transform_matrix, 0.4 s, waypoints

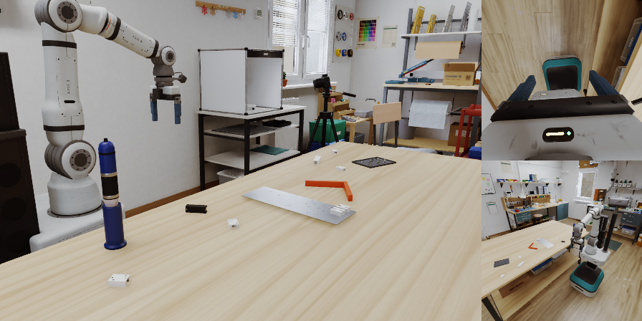R 429 -30 947, 0 1 -100, -1 -100 -1, 107. Base. Camera -544 -1025 1147, 80 54 -25, 56 -83 0
matrix: 1.000 -0.008 -0.002 0.429 -0.008 -1.000 0.006 -0.030 -0.002 -0.006 -1.000 0.947; gripper: 0.107
base: 0.000 0.000 0.000

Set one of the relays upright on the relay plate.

matrix: 0.998 0.031 0.053 0.413 0.029 -0.999 0.033 -0.102 0.054 -0.032 -0.998 0.947; gripper: 0.105
